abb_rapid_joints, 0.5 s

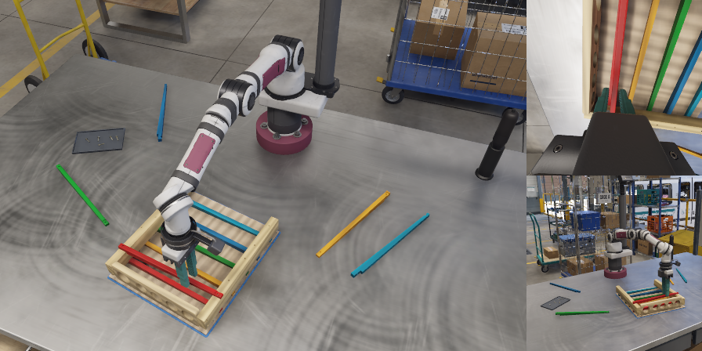R joints 1 71 32 -26 88 70, 582 -15 836, 4 0 -100, -99 12 -4, 19. Camera 1027 354 1741, -63 -26 -73, -36 93 -2
MoveAbsJ [1.5,71.5,32.3,-25.6,88.1,69.8], vmax, fine, tool0;
g_MoveTo 19.2;

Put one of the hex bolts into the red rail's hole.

MoveAbsJ [8.0,66.0,38.3,-25.2,87.8,60.0], vmax, fine, tool0;
g_MoveTo 15.2;
